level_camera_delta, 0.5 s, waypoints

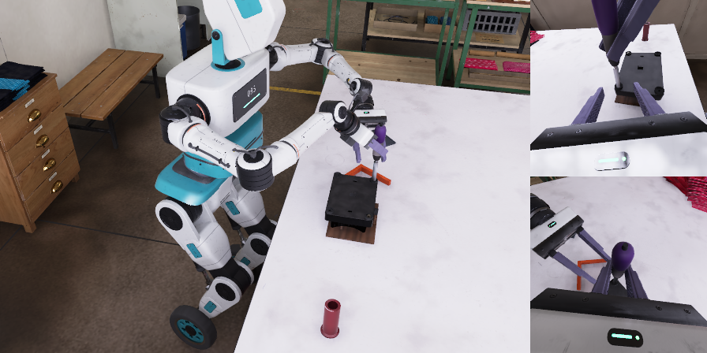R 343 901 1317, 63 70 34, 48 -1 -88, 29. L 336 972 1369, 6 52 -85, -100 -1 -7, 70. Base. Camera 1883, 0 61 79, 100 0 0

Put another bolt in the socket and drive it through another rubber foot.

R500507500500500501471 L501500500 B500500500
